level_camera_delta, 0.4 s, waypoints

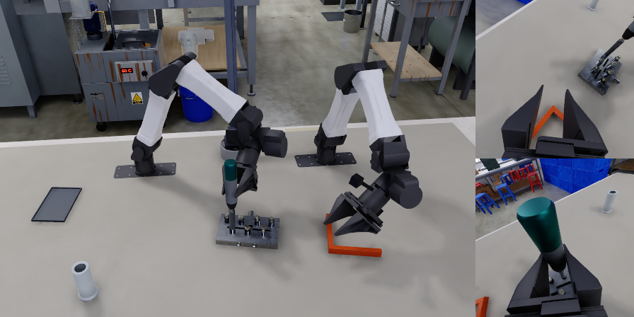R -28 682 817, -30 42 -85, -94 0 34, 31. L 220 738 751, -69 64 -35, -44 2 90, 40. Camera 847, -1 58 81, 100 1 0

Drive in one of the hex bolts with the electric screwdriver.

R500501500500501498490 L500500500500500500500
